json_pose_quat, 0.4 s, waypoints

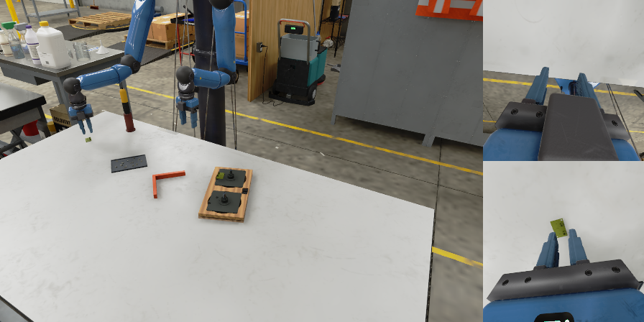R 555 -270 53, -3 2 -100, -78 63 3, 22. L 361 200 124, 2 0 -100, -6 -100 0, 52. Base. Camera 1399 1047 791, -73 -40 -55, -49 87 1
{"right": {"position": [0.555, -0.270, 0.053], "rotation": [0.008, 0.431, -0.902, -0.013], "gripper": 0.022}, "left": {"position": [0.361, 0.200, 0.124], "rotation": [0.001, 0.999, -0.031, 0.009], "gripper": 0.052}, "base": [0.000, 0.000, 0.000]}

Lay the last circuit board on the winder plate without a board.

{"right": {"position": [0.553, -0.271, 0.035], "rotation": [0.010, 0.472, -0.882, -0.015]}, "left": {"rotation": [0.000, 1.000, -0.027, 0.009]}}
